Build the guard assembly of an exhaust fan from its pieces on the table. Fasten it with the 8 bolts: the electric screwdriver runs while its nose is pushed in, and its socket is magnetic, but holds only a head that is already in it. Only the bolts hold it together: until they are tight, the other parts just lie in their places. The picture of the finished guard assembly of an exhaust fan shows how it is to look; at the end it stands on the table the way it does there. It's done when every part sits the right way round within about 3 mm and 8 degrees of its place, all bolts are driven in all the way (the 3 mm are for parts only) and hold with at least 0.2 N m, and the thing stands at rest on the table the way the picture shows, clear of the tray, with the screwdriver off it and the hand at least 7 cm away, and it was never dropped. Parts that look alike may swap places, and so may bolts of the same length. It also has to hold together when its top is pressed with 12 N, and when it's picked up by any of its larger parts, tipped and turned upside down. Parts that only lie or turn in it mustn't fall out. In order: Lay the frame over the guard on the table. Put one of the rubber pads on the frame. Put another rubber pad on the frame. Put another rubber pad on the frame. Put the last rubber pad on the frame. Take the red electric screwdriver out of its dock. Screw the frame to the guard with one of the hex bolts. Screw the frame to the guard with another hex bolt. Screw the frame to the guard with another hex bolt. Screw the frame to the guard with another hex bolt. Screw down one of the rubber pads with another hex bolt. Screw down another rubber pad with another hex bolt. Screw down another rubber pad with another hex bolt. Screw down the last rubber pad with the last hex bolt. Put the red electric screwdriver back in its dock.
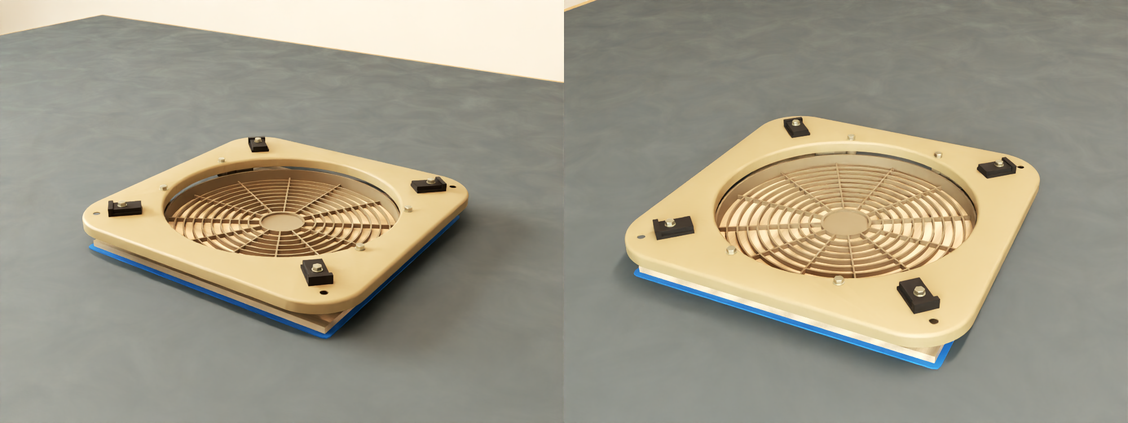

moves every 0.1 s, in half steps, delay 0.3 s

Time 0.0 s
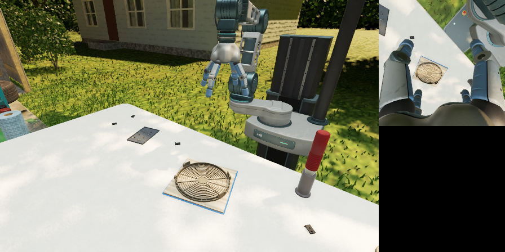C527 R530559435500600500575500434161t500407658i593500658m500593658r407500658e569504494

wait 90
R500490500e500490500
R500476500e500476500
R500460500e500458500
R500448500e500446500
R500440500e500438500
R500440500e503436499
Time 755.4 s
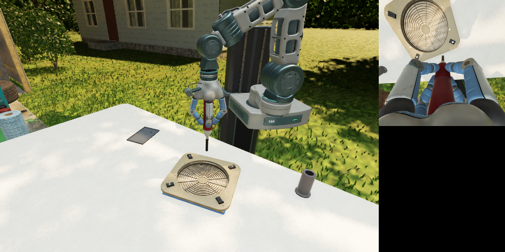C527 R511586420502600499506501600027t500479656i524500656m500525656r477500657e569483428

R424500566501530503500i463499476m503463476r540499472
R421502567502528501500i463499476m503463476r540499472
R421502567500528500500i463499476m503463476r540499472
R420502566500528500500i463499476m503463476r540499472
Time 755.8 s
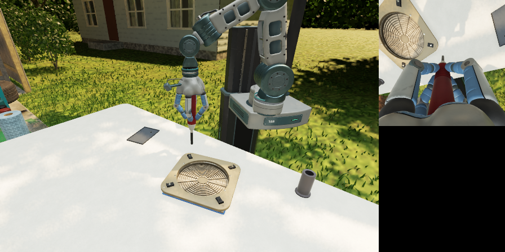C527 R496587434502600498527501596027t500479656i524500656m500525656r477500657e554485432

R421500564501528503500t501522487i463499476m503463476r540499471
R422498565501528503500t501522487i463499476m503463476r540499471
R428496568499530502500i463499476m503463476r540499472
R433498571499530502500i463499476m503463476r540499472
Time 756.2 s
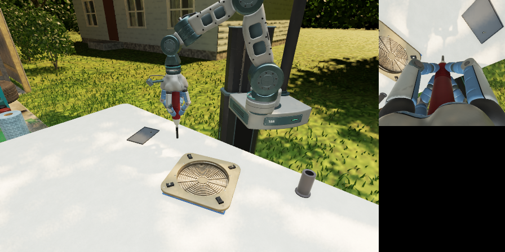C527 R479587448502600498546501589027t500479656i524500656m500525656r477500657e538488439

R437502571500528500500i463499476m503463476r540499472
R438504566500526500500i463499476m503463476r540499472
R435504563501526503500i463499476m503463476r540499472
R444508550501522503500i463499476m503463476r540499472
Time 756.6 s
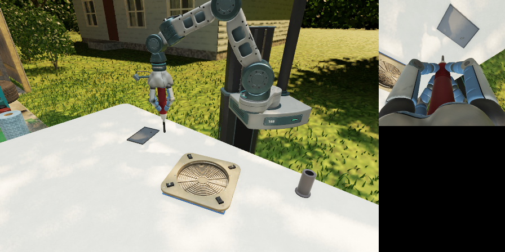C527 R464588462501600497564501577027t500479656i524500656m500525656r477500657e524493448

R459514535499516502500i463499476m503463476r540499472
R477518517500508500500i463499476m503463476r540499472
R492518507i463499476m503463476r540499471
R500514500i463499476m503463476r540499471
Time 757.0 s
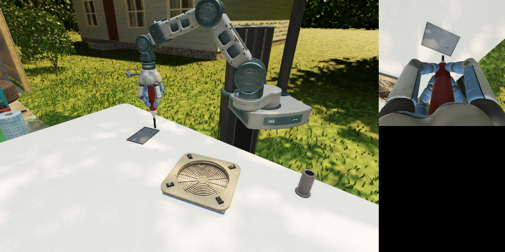C527 R451590473501600497576501565027t500479656i524500656m500525656r477500657e514498455

R502510501i463499476m503463476r540499472
R502506501i463499476m503463476r540499472
R501502498i463499476m503463476r540499471
R501500498i463499476m503463476r540499471
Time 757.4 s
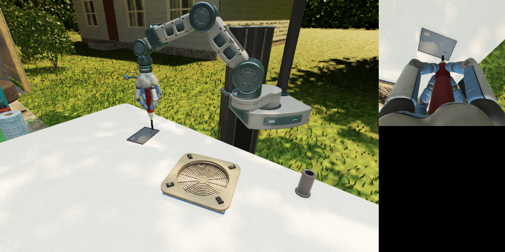C527 R449594475501600497577501563027t500479656i524500656m500525656r477500657e512500456

Ri463499476m503463476r540499471
Ri463499476m503463476r540499471
Ri463499476m503463476r540499471
Ri463499475m503463476r540499471
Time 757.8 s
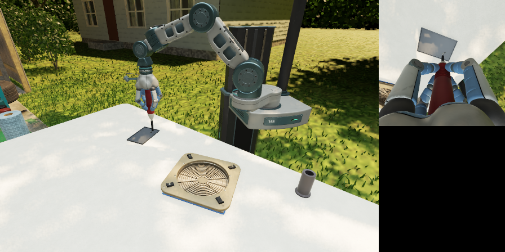C527 R450595475501600497577501563027t500479656i524500656m500525656r477500657e511500456

Ri463499475m503463476r540499471
Ri463499476m503463477r540499472
Ri463498476m503463476r540499471
Ri463498476m503463476r540499471
Ri463498476m503463476r540499472
Ri463498476m503463476r540499472
Ri463498476m503463476r540499472
Ri463498476m503463476r540499472
Ri463498476m503463476r540499472
Ri463498476m503463476r540499472
Ri463498476m503463476r540499472
Ri463498475m503463476r540499471
R497496501i463498475m503463476r540499471
R488498501i463498475m503463476r540499471
R481500501i463498476m503463476r540499472
R487502500t501522488i463498476m503463476r540499472
R494502499i463498475m503463476r540499471
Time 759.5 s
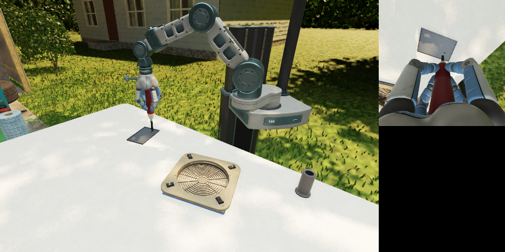C527 R448595475501600497577501563027t500479656i524500656m500525656r477500657e511501456

R500500500i463498475m503463476r540499471
Ri463498475m503463476r540499471
R502498501i463498475m503463476r540499471
Ri463498475m503463476r540499471
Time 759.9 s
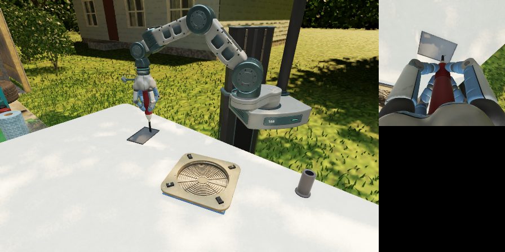C527 R446596475501600497577501563027t500479656i524500656m500525656r477500657e509502457

Ri463498475m503463476r540499471
Ri463498475m503463476r540499471
Ri463498475m503463476r540498471
Ri463498475m503463476r540498471
R500498500i463498475m503463476r540498471
R500500500i463498475m503463476r540498471
Ri463498475m503463476r540498471
R500500500i463498475m503463476r540498471
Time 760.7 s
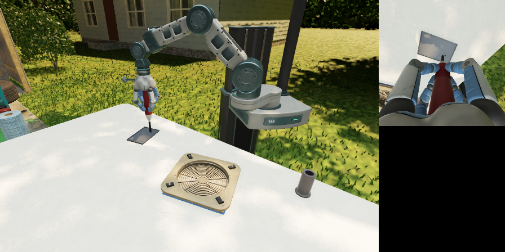C527 R447596475501600497577501563027t500479656i524500656m500525656r477500657e509502457

R492500494500492500500i463498475m503463476r540498471
R479500484500476500500i463498475m503463476r540498471
R469500477500464500500i463498475m503463476r540498471
R467500473500462500500i463498475m503463476r540498471
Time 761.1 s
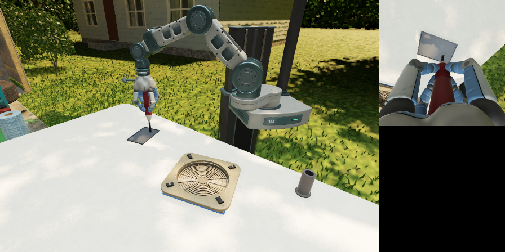C527 R446596475501600497576501565027t500479656i524500656m500525656r477500657e508502457

R467500473499462502500i463498475m503464476r540498471
R467500473499462502500i463498475m503464476r540498471
R466498475499462502500i463498475m503464476r540498471
R466498475500462500500i463498475m503464476r540498471
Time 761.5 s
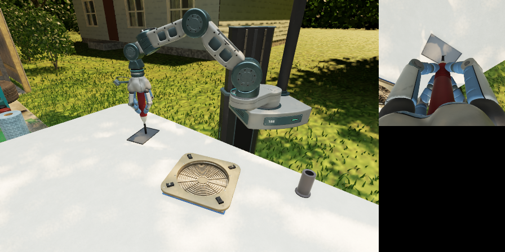C527 R439596470502600498557501582027t500479656i524500656m500525656r477500657e504505456

R466500475500460500500i463498475m503464476r540498471
R466498475499462502500i463498475m503464476r540498471
R466498475499462502500i463498475m503464476r540498471
R466500475499462502500i463498475m503464476r540498471
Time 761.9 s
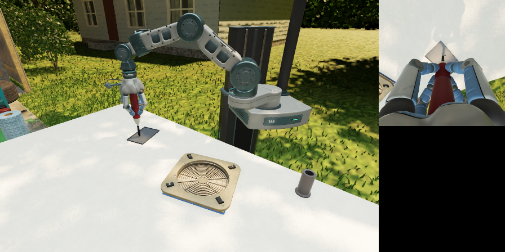C527 R433596465503600498535501594027t500479656i524500656m500525656r477500657e500508455

R476500481500448500500i463498475m503464476r540498471
R491498491500426500500i463498475m503464476r540498471
R501498498500410500500i463498475m503464476r540498471
R503498499499406502500i463498475m503464476r540498471
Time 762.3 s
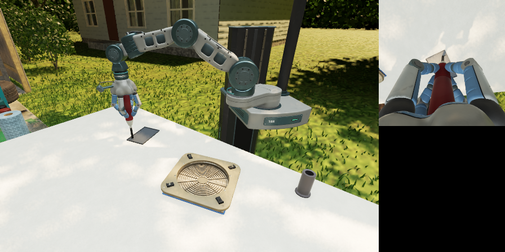C527 R426596459503600499501501600027t500479656i524500656m500525656r477500657e493513454

R502498501499406502500i463498475m503464476r540498471
R502498501500406500500i463498475m503464476r540498471
R498498499500428500500i463498475m503464476r540498471
R495500497500464500500i463498475m503464476r540498471
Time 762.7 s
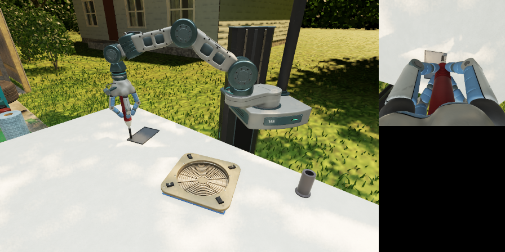C527 R426596459503600500446501584027t500479656i524500656m500525656r477500657e493512453

Ri463498475m503464476r540498471
R498498499i463498475m503464476r540498471
Ri463498475m503464476r540498471
Ri463498475m503464476r540498471
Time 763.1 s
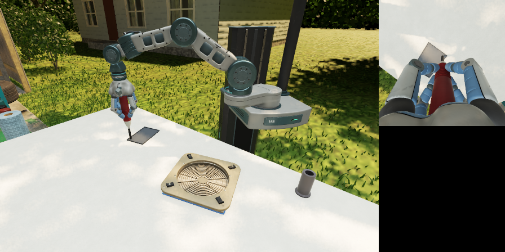C527 R425596459503600501417501555027t500479656i524500656m500525656r477500657e493512454

Ri463498475m503464476r540498471
Ri463498475m503464476r540498471
Ri463498475m503464476r540498471
Ri463498475m503464476r540498471
Ri463498475m503464476r540498471
Ri463498475m503464476r540498471
Ri463498475m503464476r540498471
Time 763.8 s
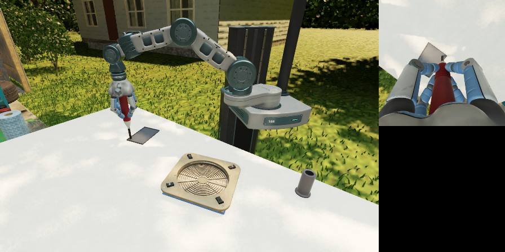C527 R425596459503600501417502556027t500479656i524500656m500525656r477500657e493512454

Ri463498475m503464476r540498471
Ri463498475m503464476r540498471
Ri463498475m503464476r540498471
Rt501522487i463498475m503464476r540498471
Rt501522487i463498475m503464476r540498471
Ri463498475m503464476r540498471
R499500502500504500500i463498476m503464477r540498472
R497498501500510500500t501522488i463498476m503464477r540498472
R496498503500512500500t501522488i463498476m503464477r540498472
R499498502500508500500i463498475m503464476r540498471
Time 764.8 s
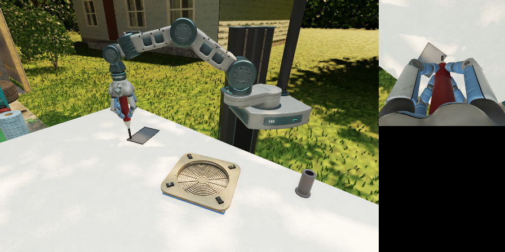C527 R425596459503600501417501556027t500479656i524500656m500525656r477500657e493512454

Ri462498475m503464476r540498471
Ri463498475m503464476r540498471
Ri463498475m503464476r540498471
Ri463498475m503464476r540498471
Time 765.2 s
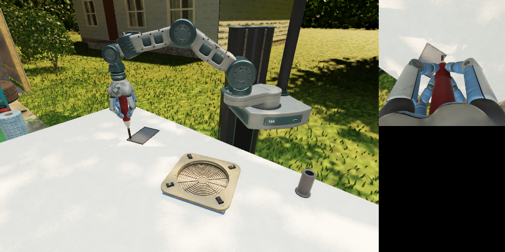C527 R425596459503600501421502561027t500479656i524500656m500525656r477500657e492513454

Ri463498475m503464476r540498471
Ri462498475m503464476r540498471
Ri462498475m503464476r540498471
Ri462498475m503464476r540498471
Ri462498475m503464476r540498471
Ri462498475m503464476r540498471
Ri462498475m503464476r540498471
Rt501522488i462498475m503464477r540498471
Rt501522488i462498475m503464477r540498471
Rt501522488i462498475m503464477r540498471
R503496499499502502500t501522488i462498475m503464477r540498471
R511488501498506508500t501522488i462498475m503464477r540498471
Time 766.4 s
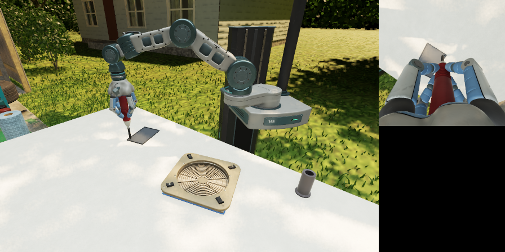C527 R425596459503600501421502561027t500479656i524500656m500525656r477500657e492513454

R520482504499514515500t501522488i462498475m503464477r540498471
R536482505496522525500i462498475m503464477r540498471
R546490507490530531500i462498475m503464477r540498471
R553498508487534534500i462498475m503464477r540498471
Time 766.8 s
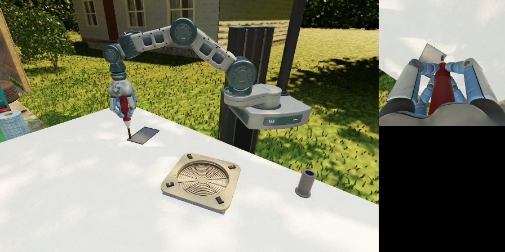C527 R425596459501600501422501563027t500479656i524500656m500525656r477500657e494511454

R553504510485534533500i462498475m503464477r540498471
R550510513481534531500i462498475m503464477r540498471
R547512514478536529500i462498475m503464477r540498471
R542514515475536525500i462498475m503464477r540498471
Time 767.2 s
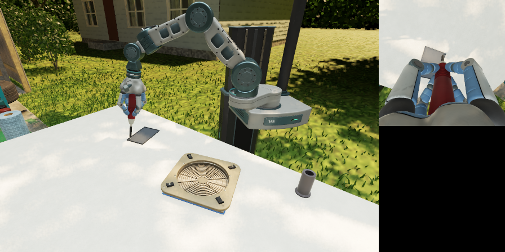C527 R434595461477597496440489579027t500479656i524500656m500525656r477500657e514497452

R539516516473534524500i462498475m503464477r540498471
R536518517470534523500i462498475m503464477r540498471
R534520516467534523500i462498475m503464477r540498471
R532524517465532520500i462498475m503464477r540498471
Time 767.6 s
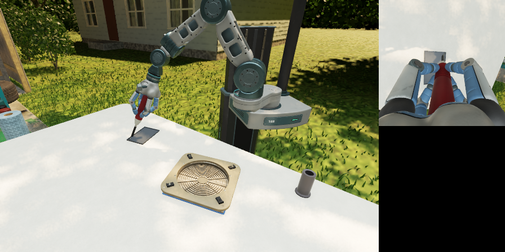C527 R443598463456589489464493593027t500479656i524500656m500525656r477500657e524493455

R530528516463530519500i462498475m503464477r540498471
R527528517461528518500i462498475m503464477r540498471
R526528514459528517500i462498475m503464477r540498471
R525528513458526516500i462498475m503464477r540498471
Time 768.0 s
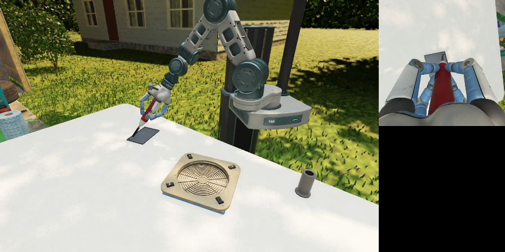C527 R449603466439577482487513598027t500479656i524500656m500525656r477500657e525495465

R523528512458522516500i462498475m503464477r540498471e492566609
R521524511461518513500i462498475m503464477r540498471
R518520509468516510500t501522488i462498475m503464477r540498471
R516516504476512507500t501522488i462498475m503464477r540498471
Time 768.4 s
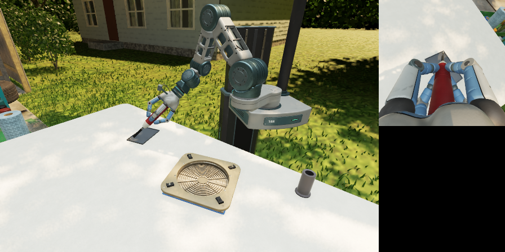C527 R454608469426563474502540591027t500479656i524500656m500525656r477500657e523506484

R510512503481508506500t501522488i462498475m503464477r540498471
Rt501522488i462498475m503464477r540498471
R502500501t501522488i462498475m503464477r540498471
Rt501522488i462498475m503464477r540498471
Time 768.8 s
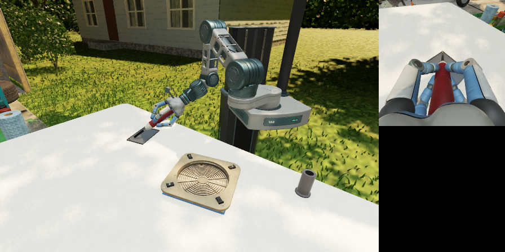C527 R457612470419551471508559580027t500479656i524500656m500525656r477500657e525517498

Rt501522488i462498475m503464477r540498471
Rt501522488i462498475m503464477r540498471
Rt501522488i462498475m503464477r540498471
Rt501522488i462498475m503464477r540498471
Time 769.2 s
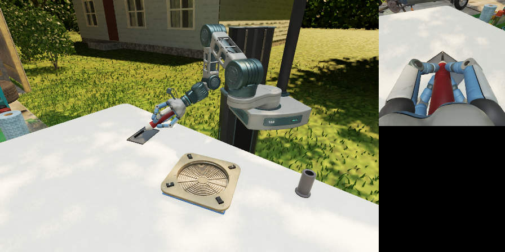C527 R458613471419550470508561578027t500479656i524500656m500525656r477500657e525518498

Rt501522488i462497475m503464477r540498471
Rt501522488i462497475m503464477r540498471
Rt501522488i462497475m503464477r540498471
Rt501522488i462497475m503464477r540498471
Rt501522488i462497475m503464477r540498471
Rt501522488i462497475m503464477r540498471
Rt501522488i462497475m503464477r540498471
Rt501522488i462497475m503464477r540498471
Rt501522488i462497475m503464477r540498471
Rt501522488i462497475m503464477r540498471
R498498499t501522488i462497475m503464477r540498471
R493500496t501522488i462497475m503464477r540498471
R488500496t501522488i462497475m503464477r540498471
R490502497t501522488i462497475m503464477r540498471
R492502498t501522488i462497475m503464477r540498471
R494500499t501522488i462497475m503464477r540498471
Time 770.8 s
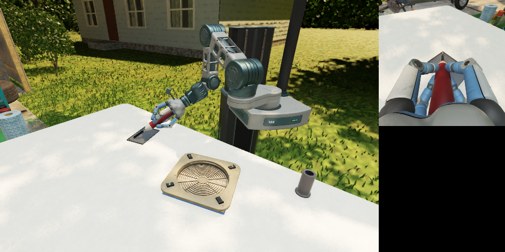C527 R456613470419550470508561578027t500479656i524500656m500525656r477500657e523518498

R496498500t501522488i462497475m503464477r540498471
R497498501t501522488i462497475m503464477r540498471
R496498500t501522488i462497475m503464477r540498471
R495498497t501522488i462497475m503464477r540498471
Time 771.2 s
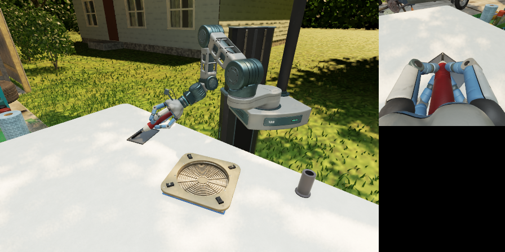C527 R455614470419550470508561578027t500479656i524500656m500525656r477500657e522518497

R496498498t501522488i462497475m503464477r540498471
R498498499t501522488i462497475m503464477r540498471
Rt501522488i462497475m503464477r540498471
Rt501522488i462497475m503464477r540498471
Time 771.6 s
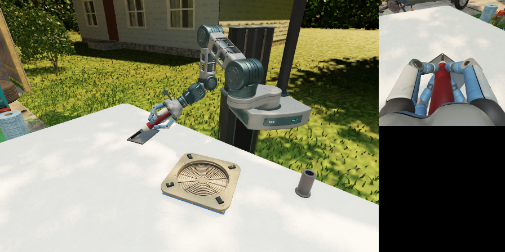C527 R454614469419550470508561578027t500479656i524500656m500525656r477500657e521518497

Rt501522488i462497475m503464477r540498471
Rt501522488i462497475m503464477r540498471
Rt501522488i462497475m503464477r540498471
Rt501522488i462497475m503464477r540498471
Rt501522488i462497475m503464477r540498471
Rt501522488i462497475m503464477r540498471
Rt501522488i462497475m503464477r540498471
Rt501522488i462497475m503464477r540498471
Rt501522488i462497475m503464477r540498471
Rt501522488i462497475m503464477r540498471
Rt501522488i462497475m503464477r540498471
R502500501t501522488i462497475m503464477r540498471
R501502498t501522488i462497475m503464477r540497471
Rt501522488i462497475m503464477r540497471
R501502498t501522488i463497475m503464477r540497471
Rt501522488i463497475m503464477r540497471
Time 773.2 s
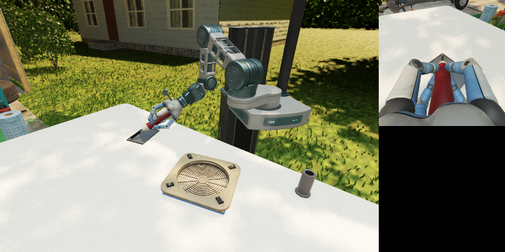C527 R453614469419550470508561578027t500479656i523500656m500525656r477500657e521518497

R500500500505496503500t501522488i463497476m503464477r540497471
R500500500536478513500t501522488i463497476m503464477r540497471
R500500500571458524500t501522488i463497476m503464477r540497471
R501500498589448529500t501522488i463497476m503464477r540497471
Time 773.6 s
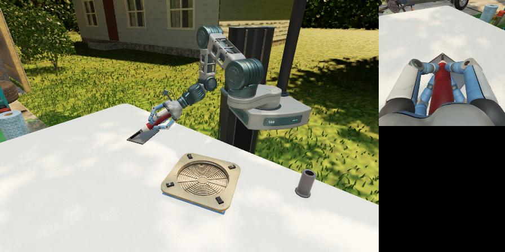C527 R453614469419549470508561579027t500479656i523500656m500525656r477500657e521519497

R501502498592448531500t501522488i463497475m503464477r540497471
R500502500592446531500t501522488i463497475m503464477r540497471
R502500501592446531500t501522488i463497476m503464477r540497471
R502500501592446531500i463497476m503464477r540497470
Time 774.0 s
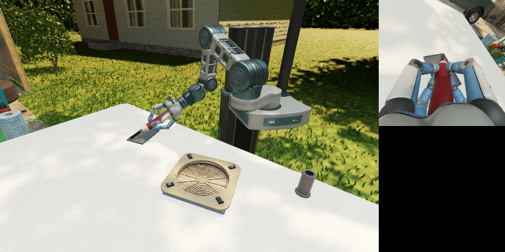C527 R454615469418550471470507595027t500479656i523500656m500525656r477500657e524520491

R500502500592446531500t501522488i463497476m503464478r540497471
R499500502592446531500t501522488i463497476m503464478r540497471
R499500502592446531500i463497476m503465478r540497471
R499500502592448531500i463497476m503465478r540497471
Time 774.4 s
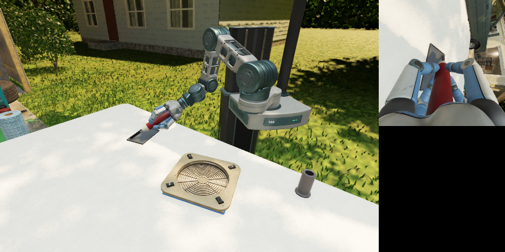C527 R454615469418550471446449567027t500479656i523500656m500525656r477500657e527521486

R499500502581454527500i463497476m503465478r540497471
R500498500520490506500i463497476m503465478r540497471
R500498500451530481500t501523487i462497475m503465478r540497471
R499498497415550468500t501523487i462497475m503465478r540497471
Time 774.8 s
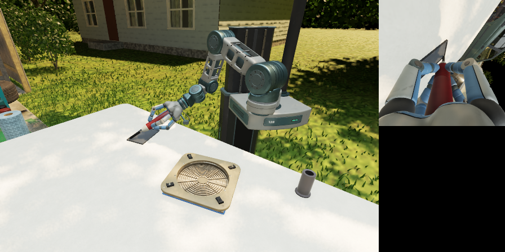C527 R453615470417549472452413491027t500479656i524500656m500525656r477500657e533524480

R499498497410552468500i463497476m503465478r540497471
R499498497425544474500t501523487i463497476m503465478r540497471
R498496499443534479500t501523487i463497476m503465478r540497470
R498496499453528482500t501523487i463497476m503465478r540497470
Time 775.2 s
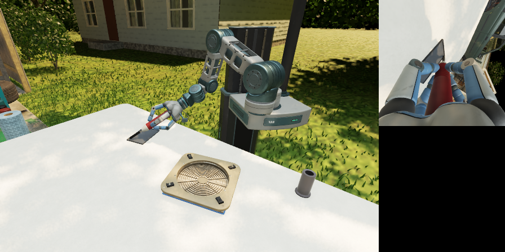C527 R453615469418549472443430543027t500479656i523500656m500525656r477500657e530522483

R498498499455526483500t501523487i463497476m503465478r540497470
R498498499454526485500t501523487i463497476m503465478r540497470
R498498499454526485500t501523487i464497476m503465478r540497470
R498498499455526483500i463497476m503465478r540497471
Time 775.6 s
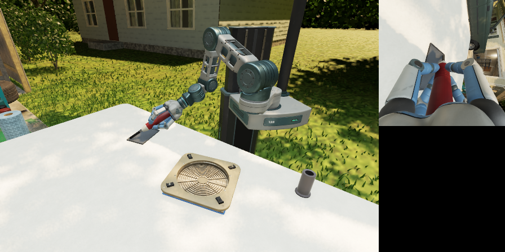C527 R453615469418550471449461577027t500479656i523500656m500525656r477500657e527520486

R498496499457526484500i463497476m503465478r540497471
R498496499457528484500i463497475m503465478r540497470
R498496499455528483500i463497476m503465478r540497471
R498498499455526483500i463497476m503465478r540497471
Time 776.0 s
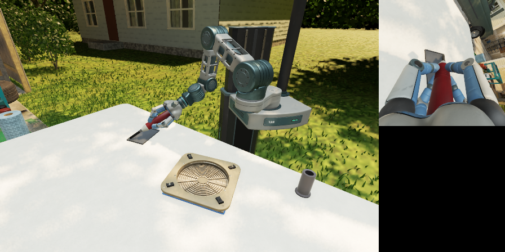C527 R453614469419550470463494593027t500479656i523500656m500525656r477500657e525519489

R497498501454526485500i463497476m503465478r540497471
R497498501454526485500i463497476m503465478r540497471
R498496499455526483500i463497475m503465477r540497470
R498496499457528484500i462497475m503465478r540497471
